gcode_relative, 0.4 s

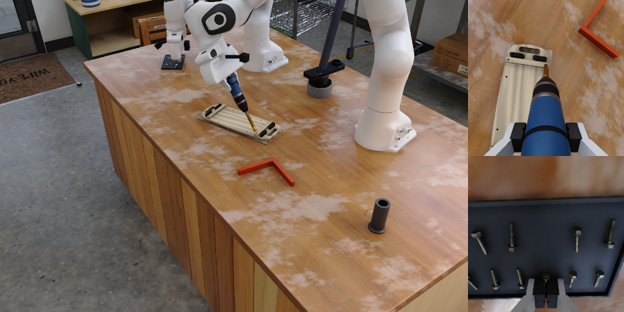R 329 -598 16, -1 1 -100, -59 -81 0, 2. L 441 29 187, -20 50 -84, 87 48 8, 37. Camera 1173 1180 917, -43 -67 -60, -84 55 -2

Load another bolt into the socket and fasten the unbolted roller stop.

T1 G91 G1 X0.0 Y0.0 Z0.0 A0.0 B0.0 C0.0 S0.0
T2 G91 G1 X0.7 Y-1.0 Z-0.4 A0.4 B0.2 C0.0 S0.0
